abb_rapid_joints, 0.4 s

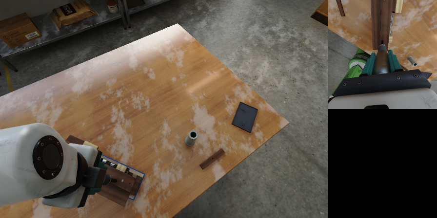R joints -113 72 85 111 -74 -101 111, 552 338 323, 1 1 -100, 96 -29 0, 34. Torso joints 569. Base. Head -8 62. Camera 506 186 711, 47 -7 -88, -14 -99 0
MoveAbsJ [-113.3,71.8,85.4,111.3,-73.6,-100.6,111.3], vmax, fine, tool0;
g_MoveTo 34.3;
Set_torso [569.2];
Set_base [0.0,0.0,0.0];
Set_head [-8.1,62.0];

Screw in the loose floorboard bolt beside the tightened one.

MoveAbsJ [-113.4,71.5,85.9,111.1,-73.1,-100.4,111.5], vmax, fine, tool0;
g_MoveTo 0.3;
Set_base [0.0,0.1,0.0];
